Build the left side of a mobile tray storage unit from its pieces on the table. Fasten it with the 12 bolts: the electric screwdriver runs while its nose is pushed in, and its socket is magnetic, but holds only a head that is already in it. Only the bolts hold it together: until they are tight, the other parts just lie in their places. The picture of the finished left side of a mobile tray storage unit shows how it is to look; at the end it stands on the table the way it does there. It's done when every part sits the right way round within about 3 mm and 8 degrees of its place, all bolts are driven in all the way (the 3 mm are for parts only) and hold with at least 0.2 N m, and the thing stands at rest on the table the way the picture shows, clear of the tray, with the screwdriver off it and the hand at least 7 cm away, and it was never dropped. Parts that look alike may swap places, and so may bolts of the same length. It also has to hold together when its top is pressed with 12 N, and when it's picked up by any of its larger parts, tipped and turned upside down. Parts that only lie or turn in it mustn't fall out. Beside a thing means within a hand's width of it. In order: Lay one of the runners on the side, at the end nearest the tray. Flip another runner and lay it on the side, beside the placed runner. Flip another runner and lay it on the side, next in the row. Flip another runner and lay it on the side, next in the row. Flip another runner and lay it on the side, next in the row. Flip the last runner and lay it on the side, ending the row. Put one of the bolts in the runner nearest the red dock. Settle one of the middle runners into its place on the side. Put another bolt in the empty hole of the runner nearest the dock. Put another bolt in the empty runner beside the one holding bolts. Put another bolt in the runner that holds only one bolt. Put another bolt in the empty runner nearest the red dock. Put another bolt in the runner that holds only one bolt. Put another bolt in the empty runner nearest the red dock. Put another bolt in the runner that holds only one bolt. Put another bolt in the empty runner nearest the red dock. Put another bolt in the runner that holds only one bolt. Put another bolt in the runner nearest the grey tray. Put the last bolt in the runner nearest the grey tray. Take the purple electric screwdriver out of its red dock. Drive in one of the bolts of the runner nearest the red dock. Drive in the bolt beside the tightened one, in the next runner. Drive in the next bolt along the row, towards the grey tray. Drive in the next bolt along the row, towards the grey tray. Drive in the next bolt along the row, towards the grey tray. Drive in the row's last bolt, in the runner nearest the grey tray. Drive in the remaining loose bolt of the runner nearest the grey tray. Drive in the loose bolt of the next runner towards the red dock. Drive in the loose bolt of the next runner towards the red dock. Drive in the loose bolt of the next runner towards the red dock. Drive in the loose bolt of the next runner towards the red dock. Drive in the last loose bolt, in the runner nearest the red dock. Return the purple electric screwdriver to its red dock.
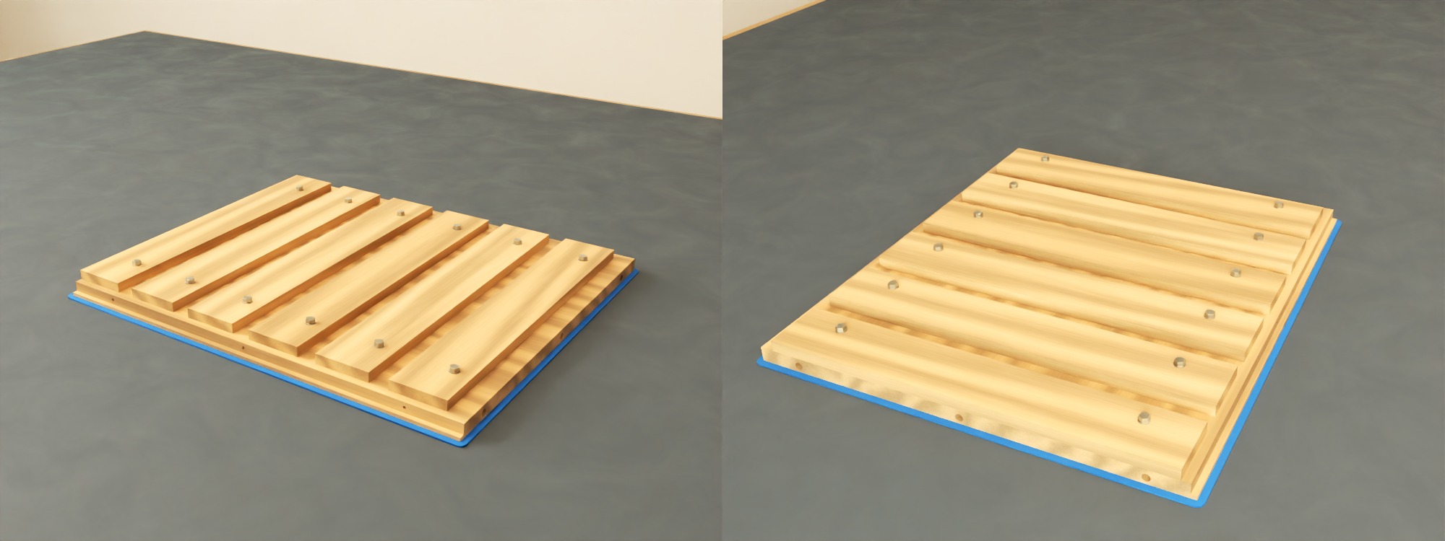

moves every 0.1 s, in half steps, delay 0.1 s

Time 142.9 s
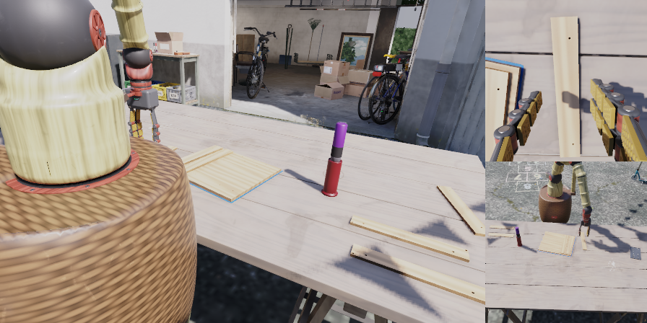C525 R420595478499600500408499539062e428439420

R491496474
R497496490
R500496497500500500500
R500496497
hold
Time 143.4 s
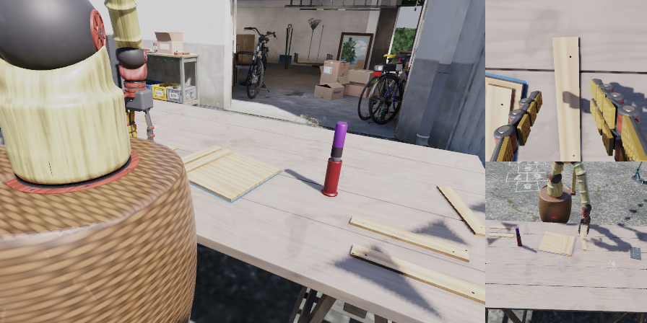C525 R418595471499600499408500539062e426436417

hold
hold
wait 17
R500498497500500500490
R503508503
R503524510
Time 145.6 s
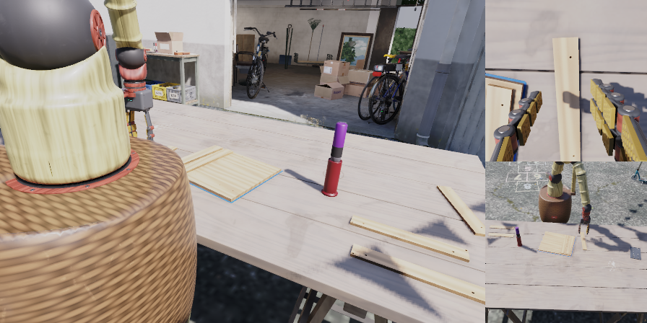C525 R418595471499600499408500539062e426436417

R508536516
R510542518
R509538514
R505532506
R503518500
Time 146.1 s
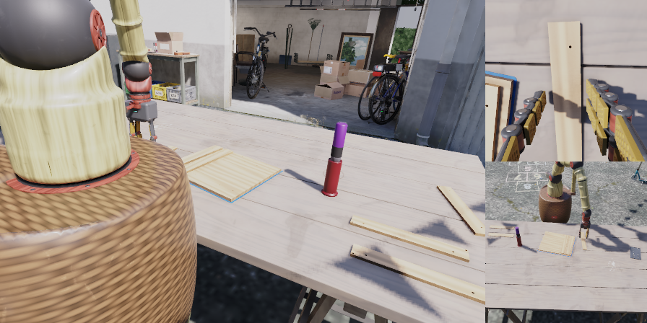C525 R419605475499600498408500539052e427445424

R502506496
hold
hold
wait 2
R499498498
hold
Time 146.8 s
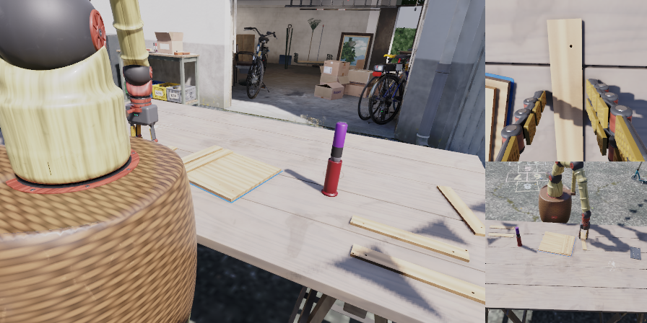C525 R420608476499600499408500539052e427447425

R499498498
R499500498
R500502497
R502502496
R502500496
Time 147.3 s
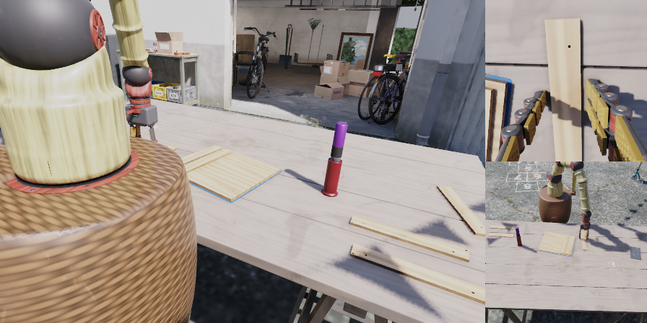C525 R419609476499600499408500539052e426447426

R500496497
hold
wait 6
R502494499
R502490499500500500479
R500490497
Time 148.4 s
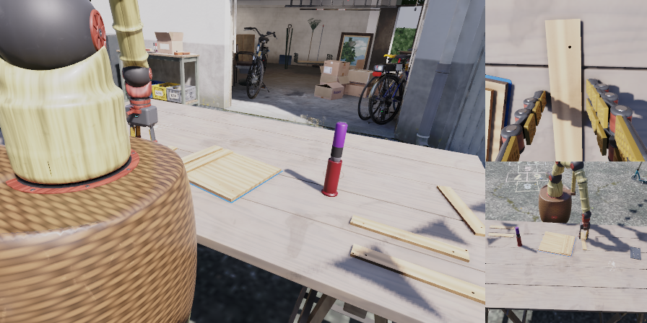C525 R419609476499600499408500539052e426447426

hold
hold
hold
hold
hold
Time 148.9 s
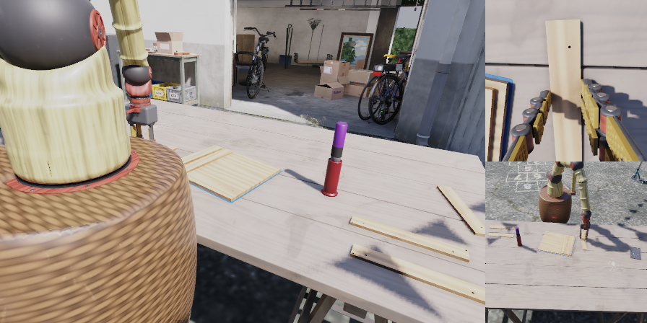C525 R419608476499600499408500539038e426447425

hold
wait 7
R502486499
R502470499
R507452499
R516440495500502500500
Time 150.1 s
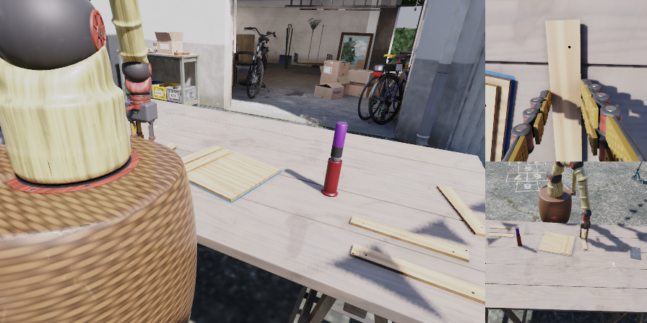C525 R419605476499600499408500539037e426445424

R539444491500506500500
R567462484500510500500
R587480480500512500500
R596492478500512500500
R599498476499512498500
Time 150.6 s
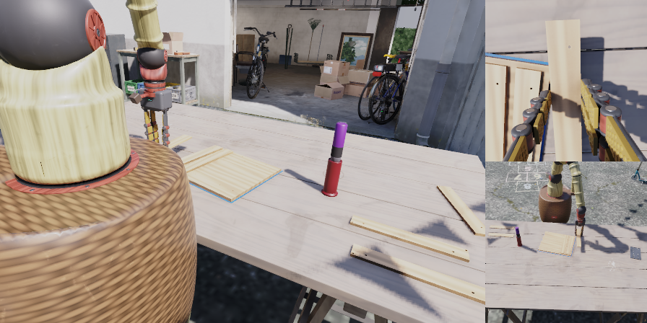C525 R435595473498600500411499546037e435436418

R600500470499514498500
R600498470500514497500
R601498472500514497500
R597498473500512497500
R588500475499510498500
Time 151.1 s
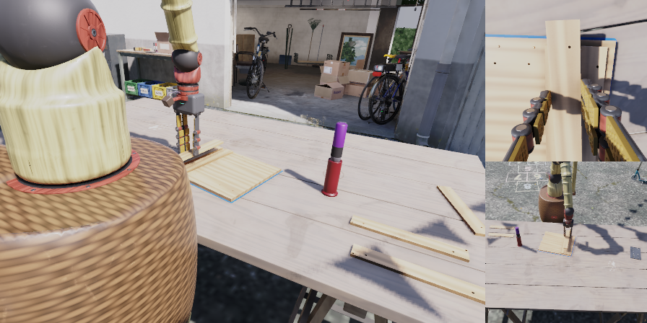C525 R461595466498600500417499556037e450435415

R572508480499508498500
R550522488500506497500
R528530493500504497500
R513532494
R505520496
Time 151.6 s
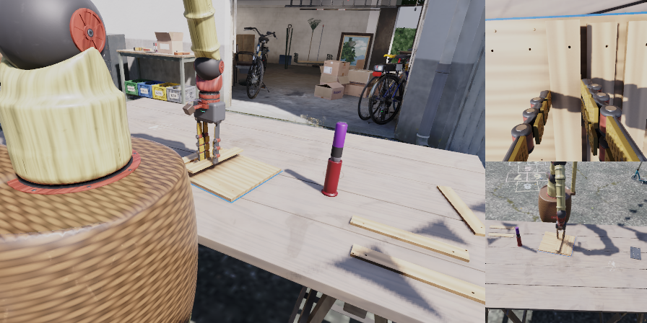C525 R475600463499600499421499561037e460438415

R502508499
hold
hold
hold
R500496497
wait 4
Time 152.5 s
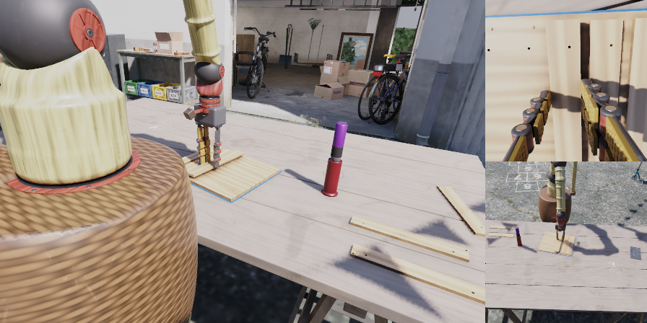C525 R475603463499600499421500561037e461441417

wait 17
R500500497
R500504497
R502506499
R502504499
R502504499
R499502498
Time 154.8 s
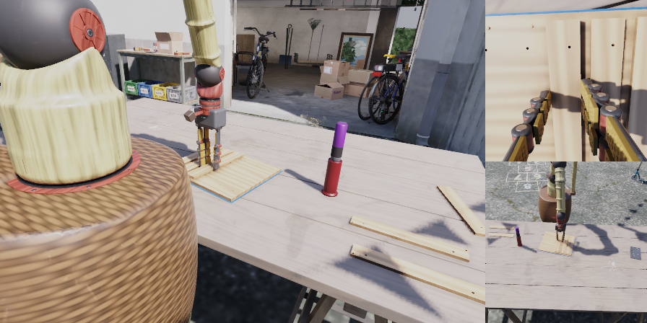C525 R476604463499600499421500561037e461442417

R499502498
R500502497
R500504497
R500496497
hold
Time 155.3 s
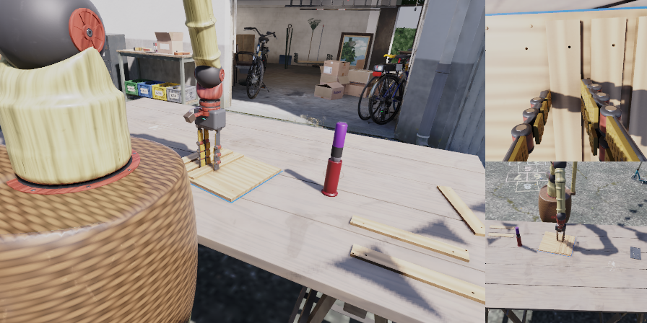C525 R476605463499600499421500561037e461443418

hold
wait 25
R499498498500500500514
R499498498501500502504
R499496498
hold
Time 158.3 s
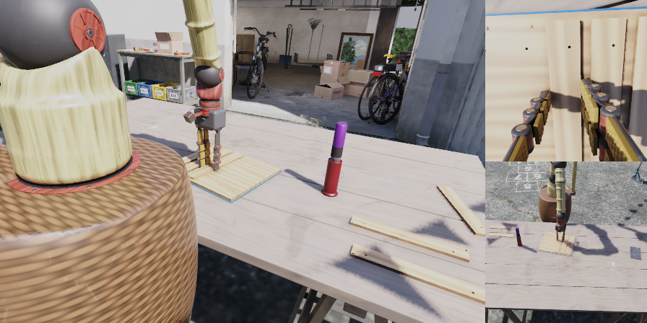C525 R475605463499600499421500561037e461442418

R502492499
R503486497
R502478499
R502472499
R502470499
